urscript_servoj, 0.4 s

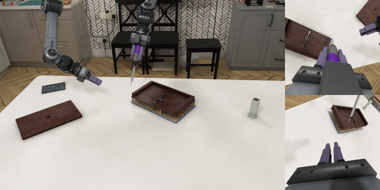R joints -12 23 -6 61 -67 -5 103, 222 -195 130, 8 76 -64, 80 33 50, 14. L joints -37 3 -27 114 5 -56 -22, 232 28 255, 29 -32 -90, -63 -78 7, 35. Torso joints 745. Base. Camera 1465 -169 812, -83 15 -54, 20 98 -5
servoj([-0.2167, 0.3991, -0.0998, 1.0721, -1.1665, -0.0842, 1.8010]) # right
rq_move(218) # right
servoj([-0.6484, 0.0463, -0.4703, 1.9937, 0.0874, -0.9775, -0.3866]) # left
rq_move(160) # left
set_torso([0.745])
set_base([0.000, 0.000, 0.0000])

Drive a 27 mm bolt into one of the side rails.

servoj([-0.3136, 0.5058, -0.1537, 1.1393, -1.0875, -0.1477, 1.6094]) # right
servoj([-0.6058, 0.1103, -0.4886, 2.0256, 0.2167, -1.1640, -0.4348]) # left
rq_move(187) # left
